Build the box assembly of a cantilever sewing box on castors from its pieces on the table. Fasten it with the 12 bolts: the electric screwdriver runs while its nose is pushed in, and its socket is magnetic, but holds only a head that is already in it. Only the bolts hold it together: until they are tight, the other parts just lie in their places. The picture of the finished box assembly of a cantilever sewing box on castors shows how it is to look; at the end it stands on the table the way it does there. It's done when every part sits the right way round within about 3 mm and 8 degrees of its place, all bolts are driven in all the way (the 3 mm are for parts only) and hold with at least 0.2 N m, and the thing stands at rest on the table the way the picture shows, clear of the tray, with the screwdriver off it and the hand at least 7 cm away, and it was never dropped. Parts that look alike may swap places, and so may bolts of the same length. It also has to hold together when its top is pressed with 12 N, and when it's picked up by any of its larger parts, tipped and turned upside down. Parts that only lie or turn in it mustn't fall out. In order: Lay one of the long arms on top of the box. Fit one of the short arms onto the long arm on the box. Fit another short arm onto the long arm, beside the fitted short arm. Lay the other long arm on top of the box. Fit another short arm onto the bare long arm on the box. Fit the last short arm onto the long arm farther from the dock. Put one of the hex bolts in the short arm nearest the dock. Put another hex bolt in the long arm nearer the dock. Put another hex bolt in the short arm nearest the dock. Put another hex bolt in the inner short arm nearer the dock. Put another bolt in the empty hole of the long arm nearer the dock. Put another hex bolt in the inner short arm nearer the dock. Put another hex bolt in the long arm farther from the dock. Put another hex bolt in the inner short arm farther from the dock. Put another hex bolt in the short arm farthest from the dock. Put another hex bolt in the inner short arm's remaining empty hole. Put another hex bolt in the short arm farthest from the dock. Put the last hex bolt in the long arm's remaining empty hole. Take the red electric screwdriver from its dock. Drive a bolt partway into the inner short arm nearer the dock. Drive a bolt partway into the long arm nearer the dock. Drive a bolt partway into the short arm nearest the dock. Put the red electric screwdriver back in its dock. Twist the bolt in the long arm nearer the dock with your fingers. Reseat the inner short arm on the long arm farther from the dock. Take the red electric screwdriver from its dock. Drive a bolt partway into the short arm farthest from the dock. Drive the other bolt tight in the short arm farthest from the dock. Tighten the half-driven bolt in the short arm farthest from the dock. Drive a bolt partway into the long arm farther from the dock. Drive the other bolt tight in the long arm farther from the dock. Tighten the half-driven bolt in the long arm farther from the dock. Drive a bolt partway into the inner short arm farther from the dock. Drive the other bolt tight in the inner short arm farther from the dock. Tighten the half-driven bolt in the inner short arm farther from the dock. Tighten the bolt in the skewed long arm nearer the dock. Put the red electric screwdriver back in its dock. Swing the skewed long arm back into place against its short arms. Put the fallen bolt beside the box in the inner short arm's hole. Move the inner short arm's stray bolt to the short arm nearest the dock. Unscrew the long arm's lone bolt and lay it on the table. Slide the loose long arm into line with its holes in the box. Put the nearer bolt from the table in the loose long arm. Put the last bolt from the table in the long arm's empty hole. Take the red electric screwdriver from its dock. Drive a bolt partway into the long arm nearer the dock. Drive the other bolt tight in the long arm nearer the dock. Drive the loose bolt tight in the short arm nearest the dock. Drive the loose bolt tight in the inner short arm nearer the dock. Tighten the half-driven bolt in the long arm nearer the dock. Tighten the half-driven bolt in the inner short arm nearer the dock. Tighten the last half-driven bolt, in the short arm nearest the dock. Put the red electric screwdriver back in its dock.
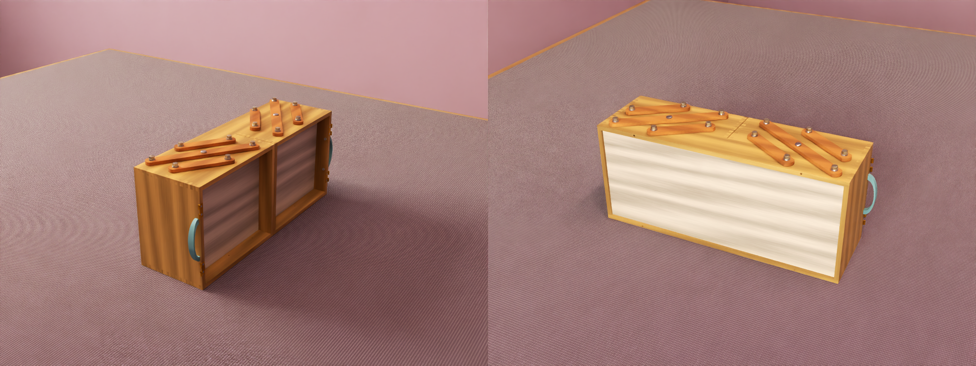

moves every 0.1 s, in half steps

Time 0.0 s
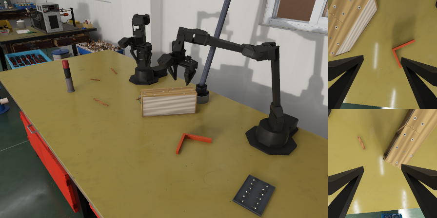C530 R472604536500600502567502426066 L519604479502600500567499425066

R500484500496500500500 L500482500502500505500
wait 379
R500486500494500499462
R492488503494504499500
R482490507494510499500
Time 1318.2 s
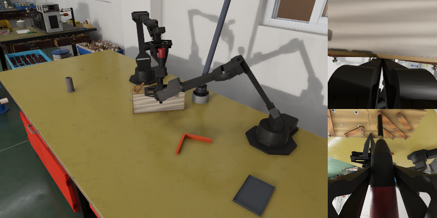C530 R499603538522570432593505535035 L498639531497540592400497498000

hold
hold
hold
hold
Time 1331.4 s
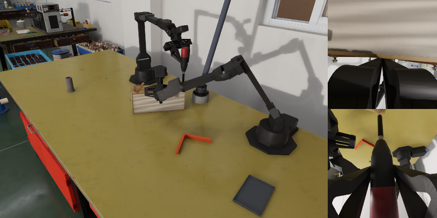C530 R527598527534569436586505552035 L498639531497540592400497498000

hold
hold
hold
hold
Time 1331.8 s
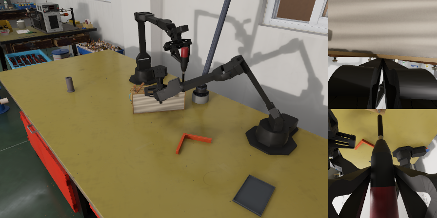C530 R527598527534569436586505552035 L498639531497540592400497498000

hold
hold
hold
hold
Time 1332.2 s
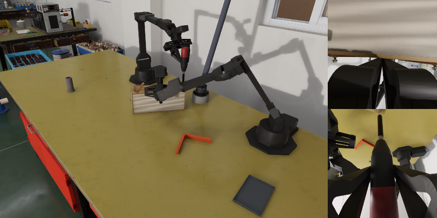C530 R527598527534569436586505552035 L498639531497540592400497498000

hold
hold
hold
hold
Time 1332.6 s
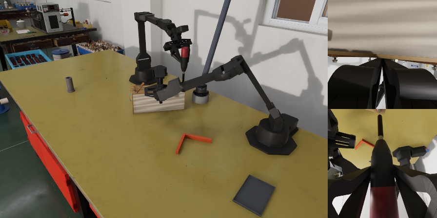C530 R527598527534569436585505552035 L498639531497540592400497498000

hold
hold
hold
hold
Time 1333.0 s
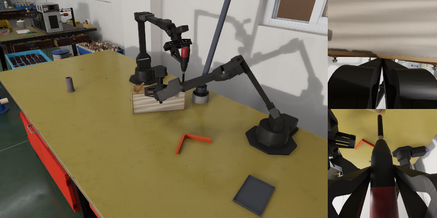C530 R527598527534569436585505552035 L498639531497540592400497498000

hold
hold
hold
hold
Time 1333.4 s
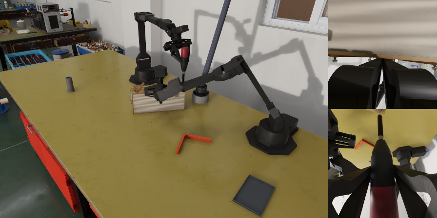C530 R527598527534569436585505552035 L498639531497540592400497498000

hold
hold
hold
R500462500
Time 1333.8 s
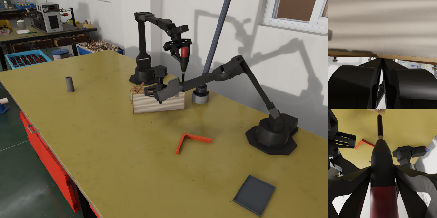C530 R527598527534569436585505552035 L498639531497540592400497498000

R491460505489500495500
R489460506
R489462506
R490462502
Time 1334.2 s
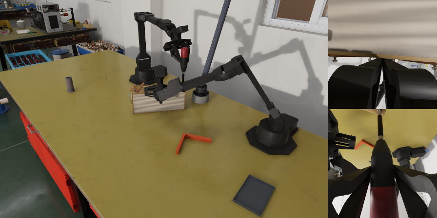C530 R527599528534569436585506552035 L498639531497540592400497498000

R491464500
R491466500
R491466500
R491464500
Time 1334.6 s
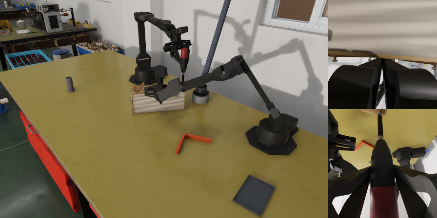C530 R527600528534569436585506552035 L498639531497540592400497498000

R491464500
R492464499
R492464499
R494464499
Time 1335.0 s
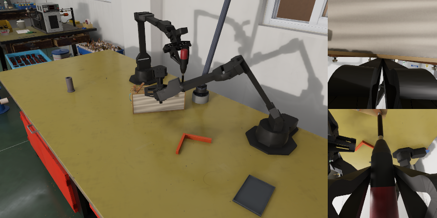C530 R527601528534569436585506552035 L498639531497540592400497498000

R494464499
hold
R494462499
hold
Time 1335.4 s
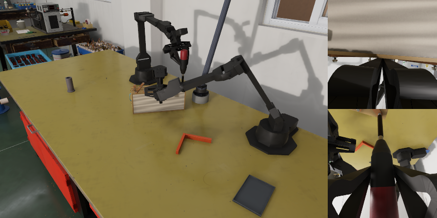C530 R527602528534569436585506552035 L498639531497540592400497498000

hold
hold
hold
hold
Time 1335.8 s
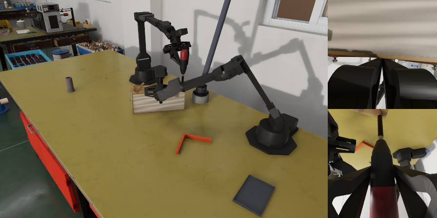C530 R527602528534569436585506552035 L498639531497540592400497498000

hold
hold
hold
R495460498
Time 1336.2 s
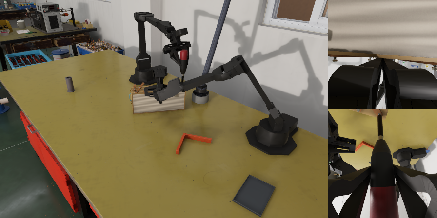C530 R527602528534569436585506552035 L498639531497540592400497498000

R496466494492502494500
R496470489
R495472487493502497500
R493472486493502497500
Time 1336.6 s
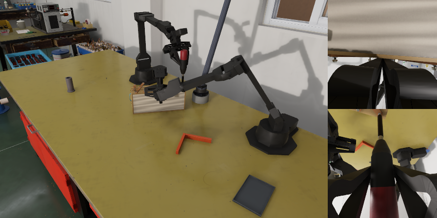C530 R527602528534569436585505552035 L498639531497540592400497498000

R495472487493502497500
hold
R495470487
hold
